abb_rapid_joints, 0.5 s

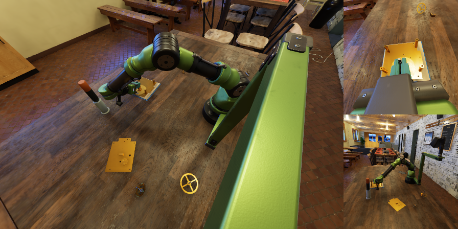R joints -42 57 -14 75 -70 93 103, 475 116 64, 19 -82 -54, -98 -21 -1, 7. Camera 19 441 534, 30 -46 -83, -84 -55 0
MoveAbsJ [-42.4,57.2,-13.7,74.7,-69.9,92.9,103.4], vmax, fine, tool0;
g_MoveTo 7.4;

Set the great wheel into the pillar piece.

MoveAbsJ [-41.1,61.7,-15.4,65.6,-67.7,102.3,97.7], vmax, fine, tool0;
g_MoveTo 0.2;
